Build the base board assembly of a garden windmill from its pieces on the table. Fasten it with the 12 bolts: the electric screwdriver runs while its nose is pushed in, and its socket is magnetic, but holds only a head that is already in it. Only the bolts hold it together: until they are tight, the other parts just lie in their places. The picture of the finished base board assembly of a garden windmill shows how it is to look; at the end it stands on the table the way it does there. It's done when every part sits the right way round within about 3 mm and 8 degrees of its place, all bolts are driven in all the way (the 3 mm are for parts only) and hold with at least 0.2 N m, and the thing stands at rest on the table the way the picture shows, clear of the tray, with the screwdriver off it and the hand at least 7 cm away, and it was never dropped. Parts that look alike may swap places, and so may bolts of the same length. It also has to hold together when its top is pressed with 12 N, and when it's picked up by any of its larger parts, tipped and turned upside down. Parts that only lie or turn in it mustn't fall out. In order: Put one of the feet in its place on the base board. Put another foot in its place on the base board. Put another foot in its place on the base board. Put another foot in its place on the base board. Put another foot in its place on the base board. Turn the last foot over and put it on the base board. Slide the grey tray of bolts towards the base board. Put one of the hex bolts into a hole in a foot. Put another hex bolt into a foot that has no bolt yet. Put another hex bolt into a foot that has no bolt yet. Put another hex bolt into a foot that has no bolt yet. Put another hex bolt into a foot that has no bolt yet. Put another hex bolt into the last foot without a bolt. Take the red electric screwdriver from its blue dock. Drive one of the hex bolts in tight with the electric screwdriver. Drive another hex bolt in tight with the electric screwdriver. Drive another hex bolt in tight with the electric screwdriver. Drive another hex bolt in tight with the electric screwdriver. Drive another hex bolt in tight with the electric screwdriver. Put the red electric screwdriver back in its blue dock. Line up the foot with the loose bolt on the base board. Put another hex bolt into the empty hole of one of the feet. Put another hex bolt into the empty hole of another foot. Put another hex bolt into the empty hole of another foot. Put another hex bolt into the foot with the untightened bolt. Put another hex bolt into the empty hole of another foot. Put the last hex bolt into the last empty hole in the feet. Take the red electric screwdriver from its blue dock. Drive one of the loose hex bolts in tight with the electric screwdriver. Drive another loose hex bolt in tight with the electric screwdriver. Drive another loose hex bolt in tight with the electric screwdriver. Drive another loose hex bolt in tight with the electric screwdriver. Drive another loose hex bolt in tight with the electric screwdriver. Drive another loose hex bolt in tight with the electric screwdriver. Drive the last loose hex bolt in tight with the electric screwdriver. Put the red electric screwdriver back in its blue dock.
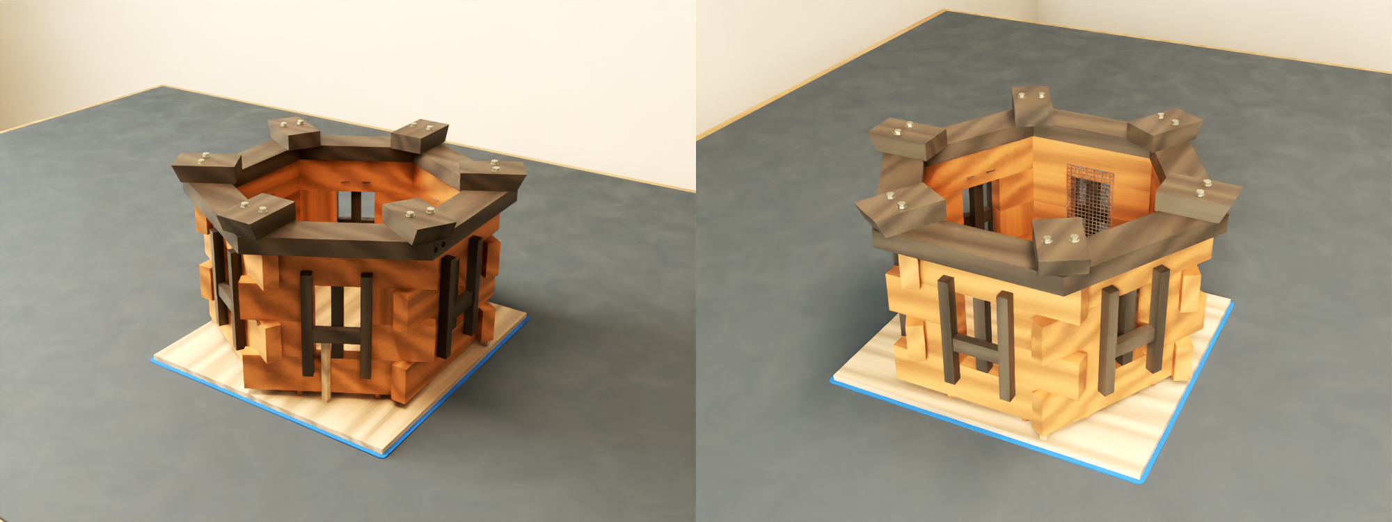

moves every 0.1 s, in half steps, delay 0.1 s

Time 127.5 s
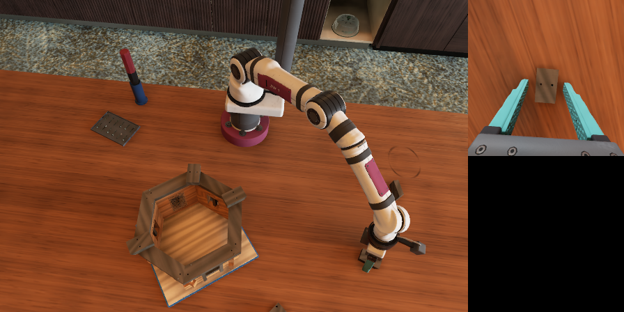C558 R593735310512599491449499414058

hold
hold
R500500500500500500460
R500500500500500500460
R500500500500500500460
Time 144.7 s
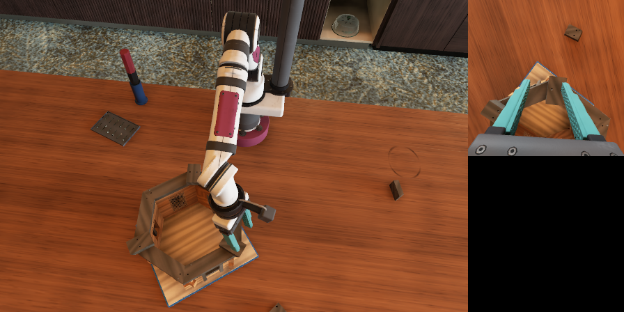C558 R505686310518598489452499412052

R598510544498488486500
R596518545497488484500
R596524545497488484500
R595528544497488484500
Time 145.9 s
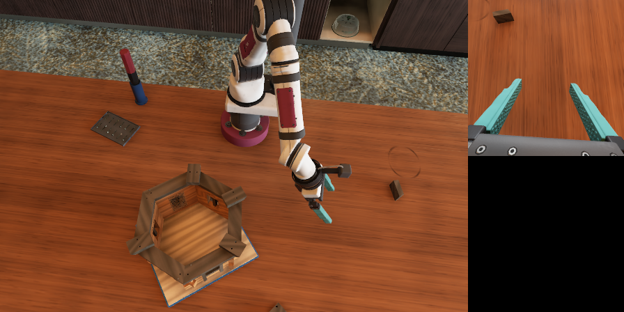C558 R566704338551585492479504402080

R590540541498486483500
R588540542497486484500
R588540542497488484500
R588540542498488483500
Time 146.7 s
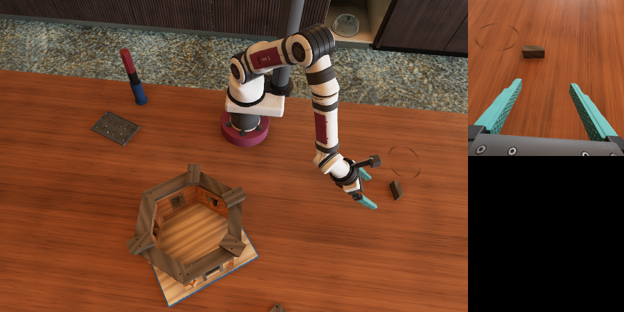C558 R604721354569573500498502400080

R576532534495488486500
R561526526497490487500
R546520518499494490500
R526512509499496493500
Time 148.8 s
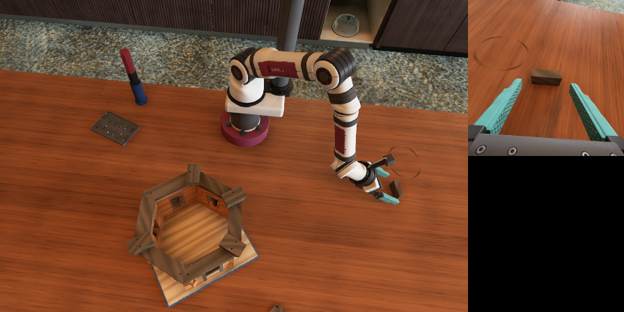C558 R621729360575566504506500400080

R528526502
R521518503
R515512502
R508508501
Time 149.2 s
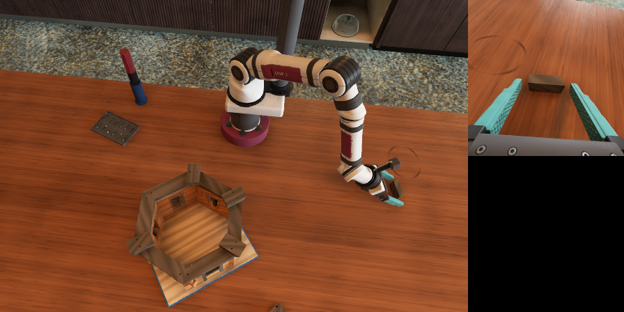C558 R626734361575566504506500400080

hold
hold
R500500500
R501500499500500500460
R500500500500500500460
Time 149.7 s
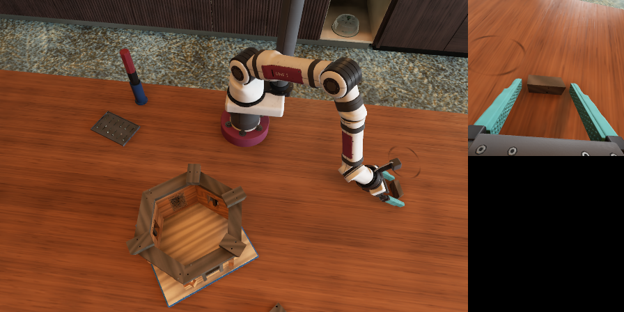C558 R627735361575565504506499400080

R500500500500500500460
R500500500500500500460
R500500500500500500460
R500500500500500500490
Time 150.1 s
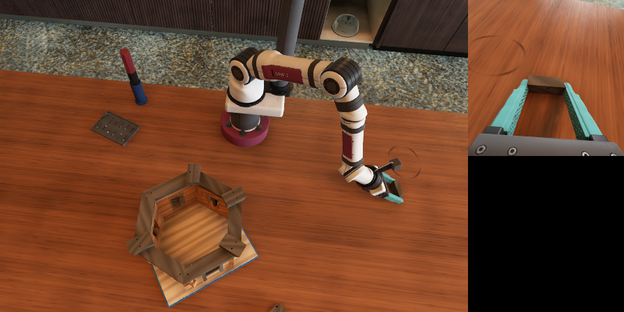C558 R627735361575565504506499400055

R500500500500500500490
R500500500500500500490
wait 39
R500498500
R499484499500500503500
R496468496500500506500
R478454482499500514500
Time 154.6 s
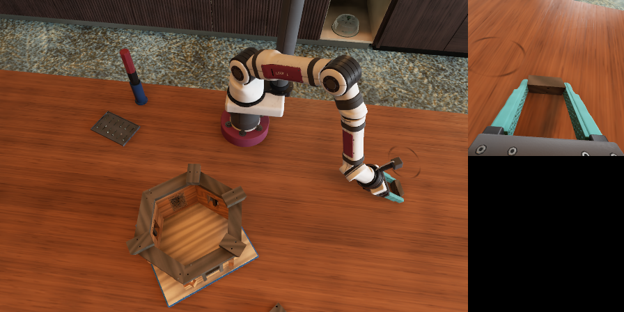C558 R627732360575566504506499400055

R458446465500500521500
R439444452500502527500
R428446449500502530500
R420450446500502530500
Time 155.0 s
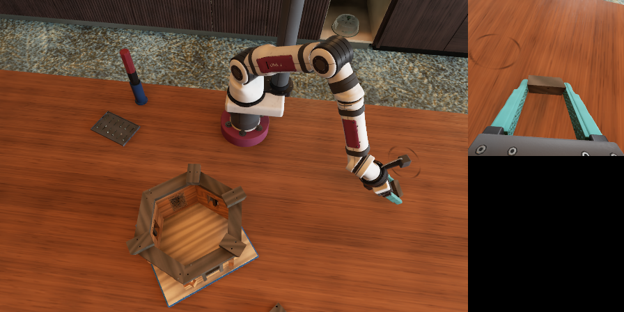C558 R617721353564577503505500400055

R415452447498500528500
R411456448498500528500
R408456451500502530500
R407460452500502530500
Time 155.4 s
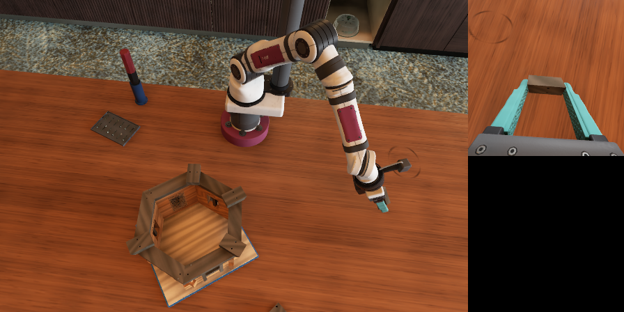C558 R599711343548587503505500400055

R405462453498502528500
R401464457498502528500
R399466461500502530500
R396468461500500530500
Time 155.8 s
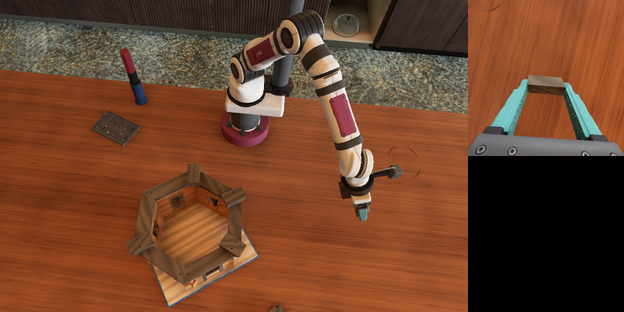C558 R579702334531595501503500400055

R397468463500500527500
R396468464500502527500
R396472464500502530500
R396474464500500530500
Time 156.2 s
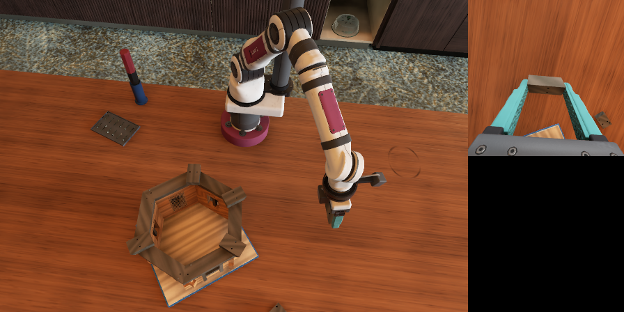C558 R555694325511599501502501400055

R396476464498500528500
R396476464498502528500
R393476464498502528500
R393478464500500527500
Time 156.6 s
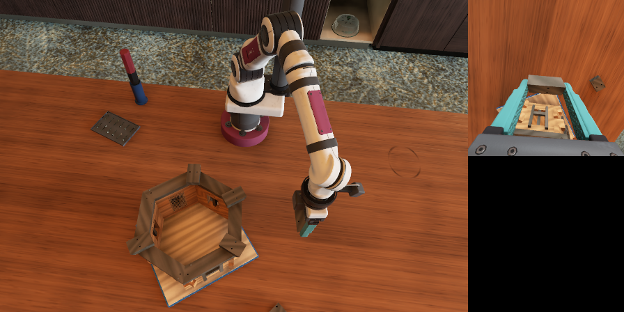C558 R533688318493600500501500400055

R393480464501500528500
R395482463500502530500
R395484463498502528500
R395486463498500528500
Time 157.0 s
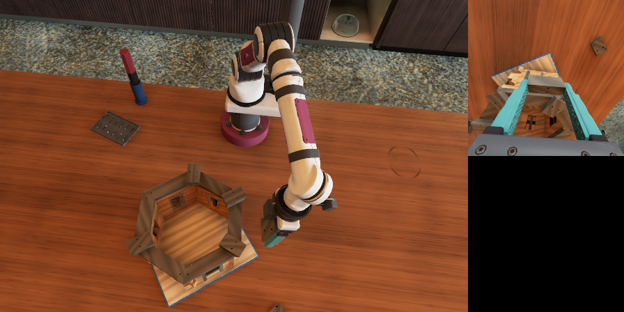C558 R514684311477597500500500400055

R393488461498500528500
R393490458498502528500
R395492457500502530500
R398496454498500531500
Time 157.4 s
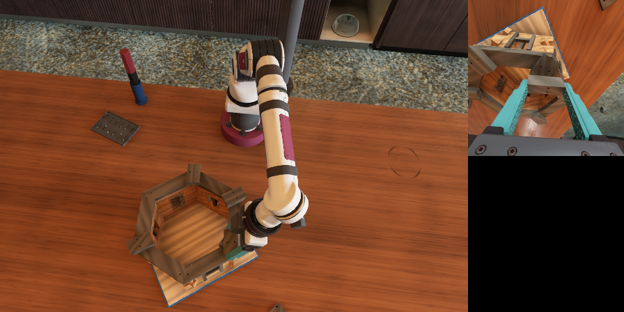C558 R489681302457590500499500400055

R400502450498500531500
R408510451498500531500
R420520456498500528500
R448528469499500523500
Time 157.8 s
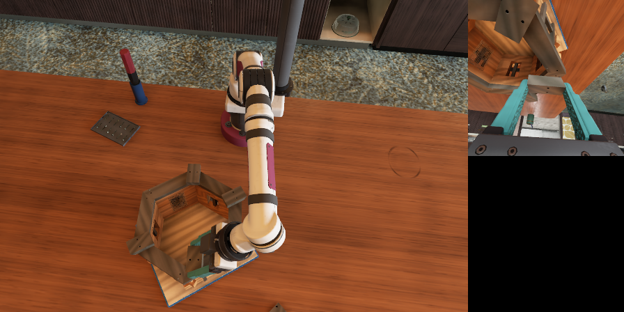C558 R473682293441581500498499400055

R474532483499500514500
R493522493498498507500
hold
hold
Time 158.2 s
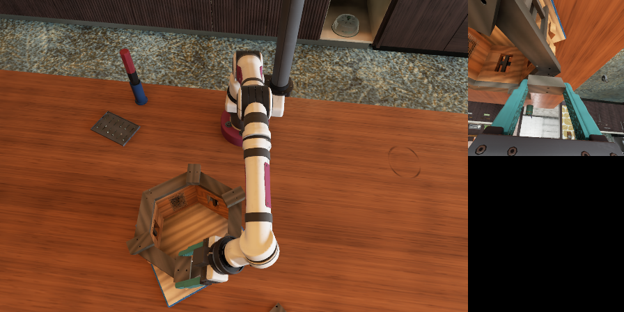C558 R468687290435576500499498400055

hold
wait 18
R499504499
R497510500
R497514500
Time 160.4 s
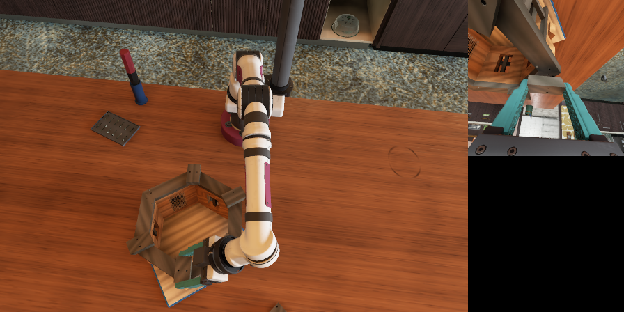C558 R468687290435576500499498400055

R500516500
R500516500
R500514500
R500510500
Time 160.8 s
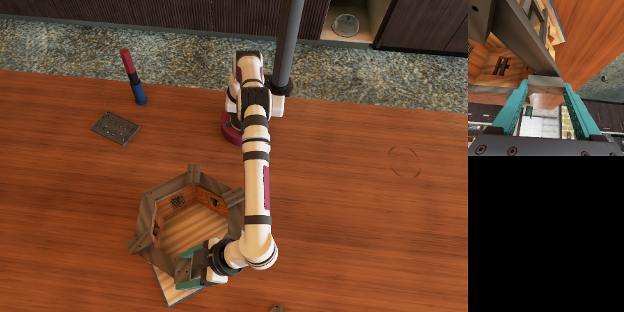C558 R467691290435576500499498400055

R500508500
R500504500500500500519
hold
hold
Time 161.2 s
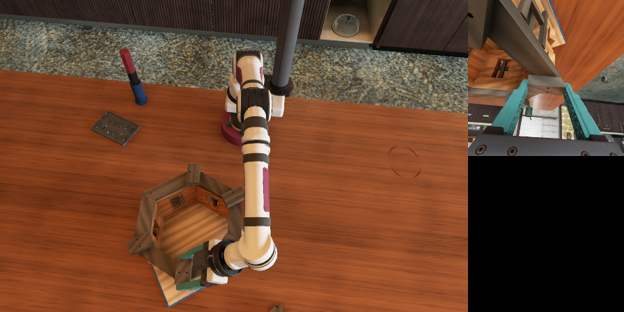C558 R467692290435576500499498400055

hold
hold
hold
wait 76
R503490500
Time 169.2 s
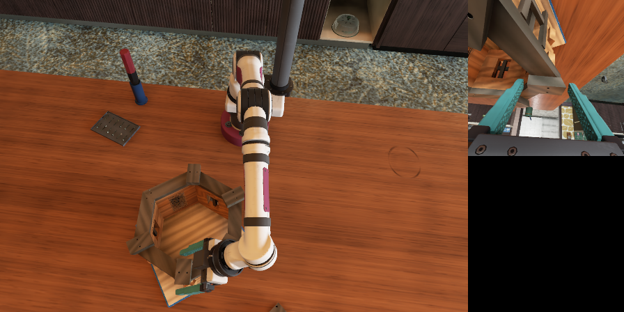C558 R467692290435576500499498400074

R507476499
R519462497501496499500
R532456491503488495484
R556466482505480490500
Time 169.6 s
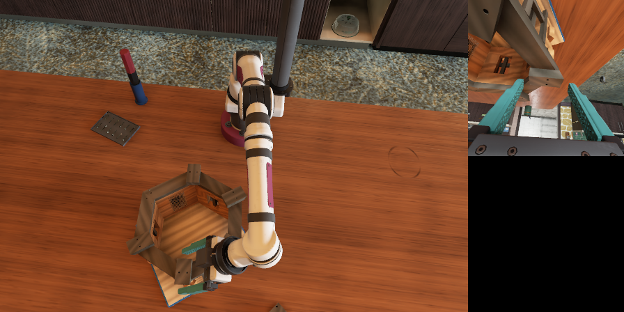C558 R471685289436577498503499400070

R584486471506472486500
R600508468506470486500
R602528468506470486500
R600542470506470486500
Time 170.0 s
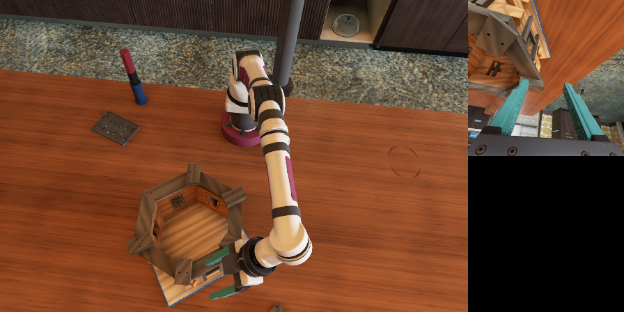C558 R488685283443582490520502402058

R597554473506470486500
R594562476504470486500
R589568480502470485500
R587574484504470483500
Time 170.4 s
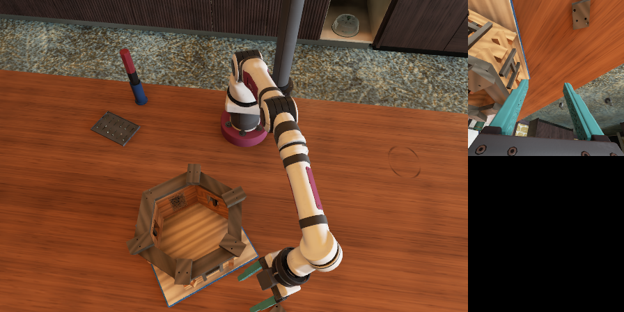C558 R510698277456588482543503410058

R583580485505470485500
R572580487504472486500
R559576488501474486500
R540566488499478487500
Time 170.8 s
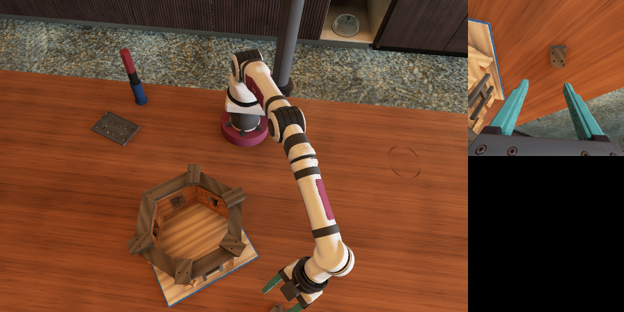C558 R524712275466592478559502419058

R522554489501484492500
R509536492500490494500
hold
R500504500500498497500
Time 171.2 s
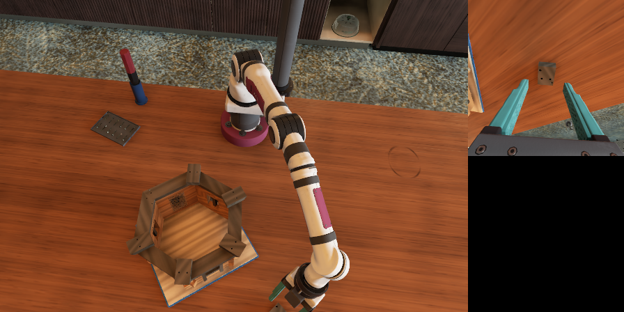C558 R528722273474593475566499425058

hold
R499500499
hold
hold
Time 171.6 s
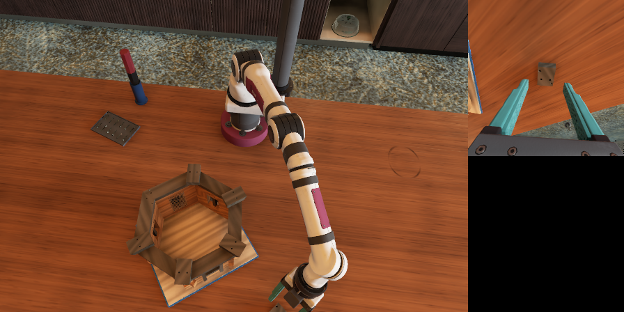C558 R528722273474593475567499426058

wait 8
R499506499
R496520496
R491534492
R489540491
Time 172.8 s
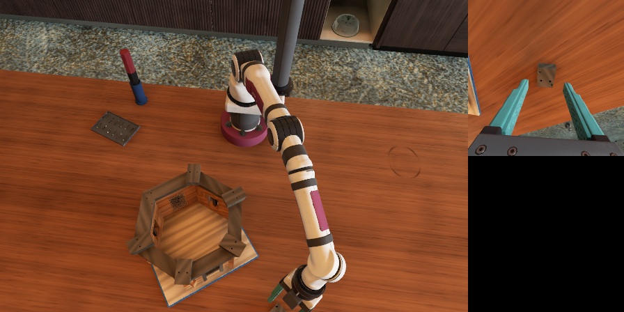C558 R527726272474593475567499426058

R489540491
R491532492
R495520494
R497512497
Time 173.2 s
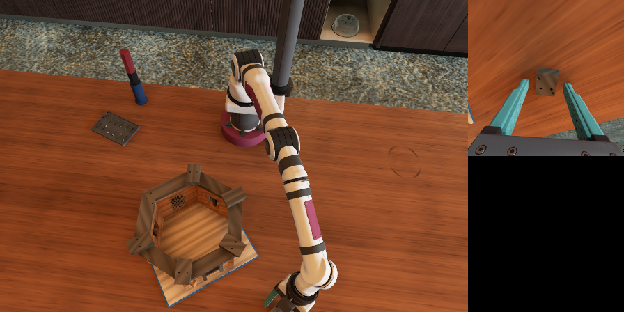C558 R525732271474594476567499426058

R499508499
hold
R499500499
R499498499500500500460
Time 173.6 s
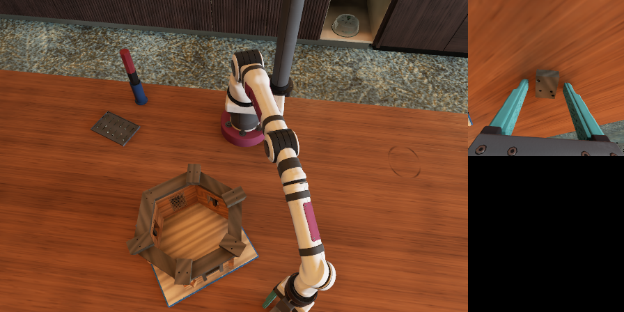C558 R525733270474593475567499426058

R500500500500500500460
R500500500500500500460
R500500500500500500460
R500500500
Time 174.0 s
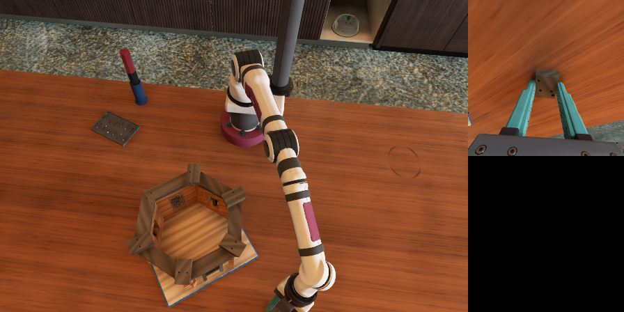C558 R525733270474593475567499426033

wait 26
R500496500
R503482503
R505470512500498500500
R515466538500496500500
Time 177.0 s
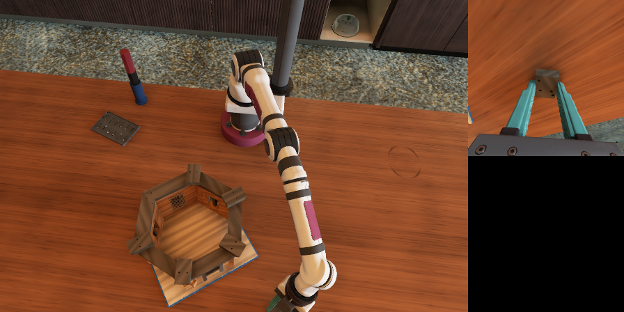C558 R526730271474593475567498426033

R524470567500494500500
R530476588503492500500
R534484598503492500500
R535490600503492500500
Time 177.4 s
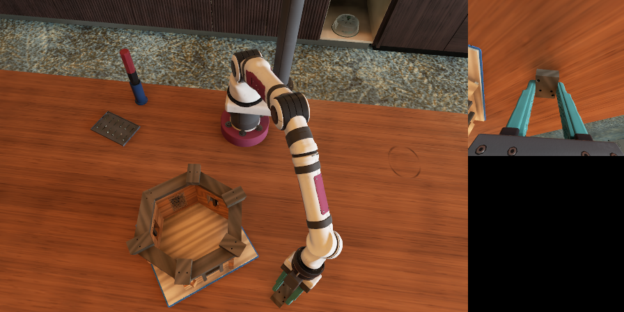C558 R532725287476593472571498430033

R534494601503492500500
R534496601506492500500
R535496603506494500500
R534498601503494500500
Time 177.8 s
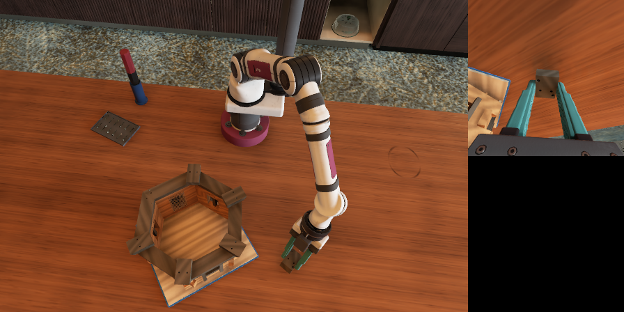C558 R538724305477593472575498434033

R534502601503492500500
R534504601503492500500
R535506603503492500500
R535510603503492500500
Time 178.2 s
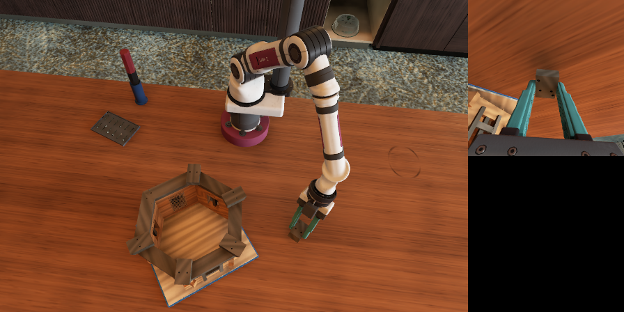C558 R546724329479593470579498439033

R534512598503492500500
R532516590503494500500
R527522578503494500500
R518528556503494500500
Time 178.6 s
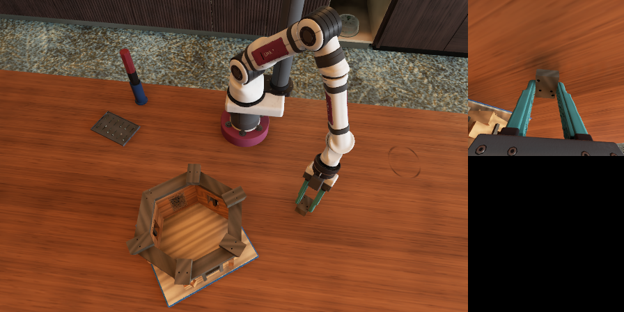C558 R552726345480593469582499443033

R512530535503496500500
R506528516
R502522506501498499500
R500514500
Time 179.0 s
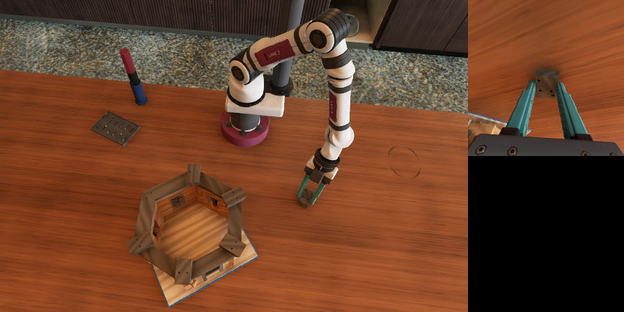C558 R554732352480593470583500445033

R501508499
R501504499
hold
hold
hold
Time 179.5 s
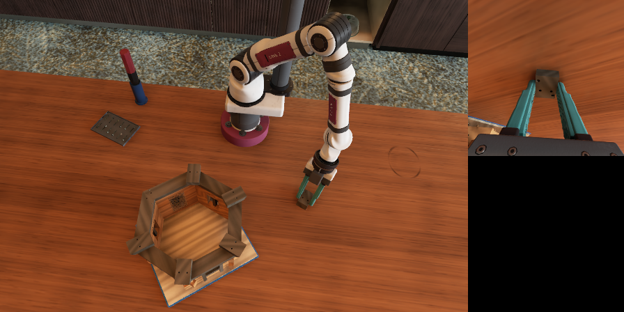C558 R555733352481593470584499445033

hold
hold
hold
R500502500500500500519
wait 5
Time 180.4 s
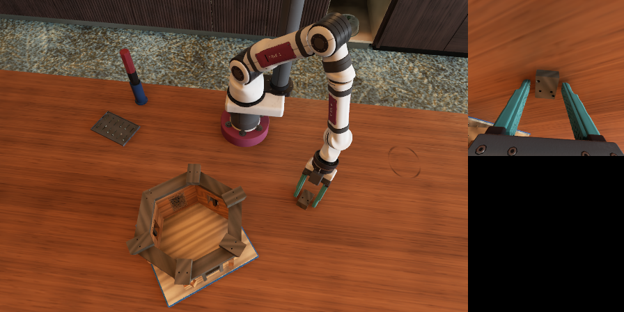C558 R555733352481593470584499445052

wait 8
R500498500501500499500
R500498500507500496500
R499500501516500491500
R500500503524500484500
R501500501528500480500
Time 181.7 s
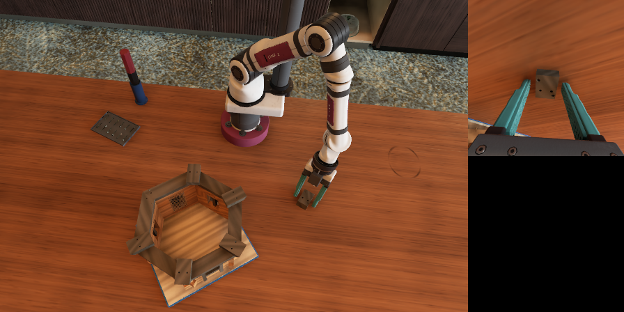C558 R554734352484596475584500445052

R501498501532500479500
R501498501534500478500
R503500503534500478500
R505500503533500476500
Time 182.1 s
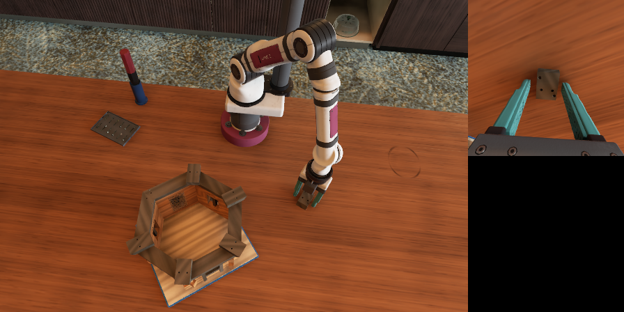C558 R554734353500600500583500444052

R504500504533500476500
R503498503533498476500
R503498503534498478500
R501498501534500478500
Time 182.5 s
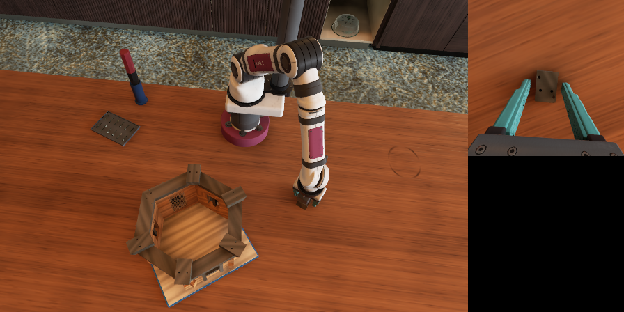C558 R555734353517596524583499444052

R501500501534500478500
R503500503531500478500
R503500503532500479500
R501498501534500478500
